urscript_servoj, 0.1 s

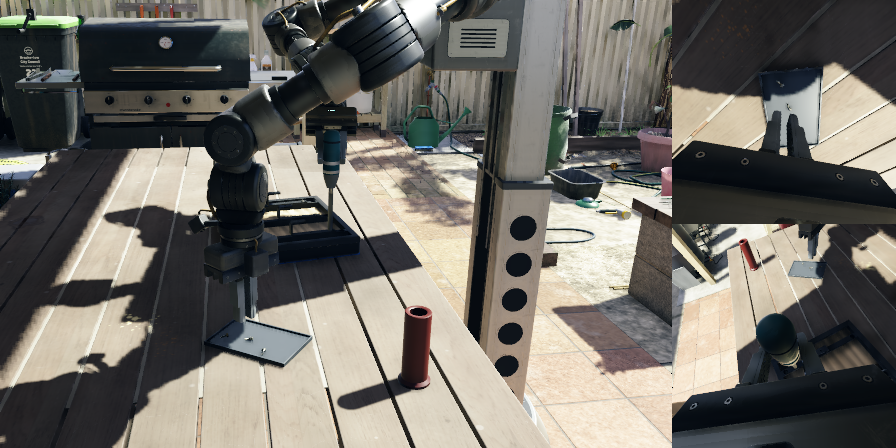R joints 70 11 -111 118 -18 -32 -103, 323 128 209, 3 77 -64, 100 -3 0, 36. L joints 65 55 -100 67 -57 -2 -124, 484 530 59, 0 0 -100, -74 -68 0, 10. Torso joints 852. Base. Camera 407 1458 543, -7 -94 -34, -100 7 2
servoj([1.2183, 0.1979, -1.9358, 2.0607, -0.3167, -0.5627, -1.8029]) # right
rq_move(171) # right
servoj([1.1418, 0.9542, -1.7402, 1.1740, -0.9967, -0.0300, -2.1684]) # left
rq_move(232) # left
set_torso([0.852])
set_base([0.000, 0.000, 0.0000])

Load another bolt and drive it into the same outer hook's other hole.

servoj([1.2209, 0.1971, -1.9347, 2.0613, -0.3203, -0.5624, -1.7975]) # right
rq_move(194) # right
servoj([1.1418, 0.9534, -1.7404, 1.1725, -0.9967, -0.0293, -2.1688]) # left
set_base([0.000, 0.000, -0.0001])
